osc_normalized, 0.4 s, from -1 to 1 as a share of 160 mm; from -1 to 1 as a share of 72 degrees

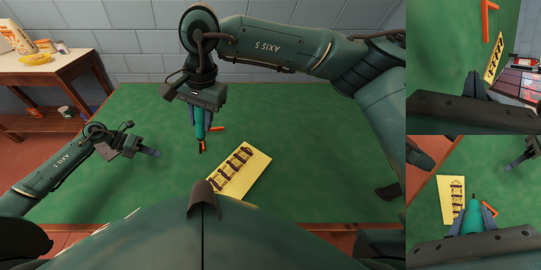R 384 5 259, 0 1 -100, 50 87 1, 35. L 409 179 71, 0 -81 -59, -29 -56 77, 2. Base. Head 0 48. Camera 108 0 516, 67 0 -74, 0 -100 0

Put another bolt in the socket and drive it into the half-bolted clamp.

[0.000, 0.000, 0.000, 0.000, 0.000, 0.000, 0.98, -0.067, -0.298, 0.040, -0.150, -0.375, -0.217, 0.94, 0.000, 0.000, 0.000, 0.000, 0.000]
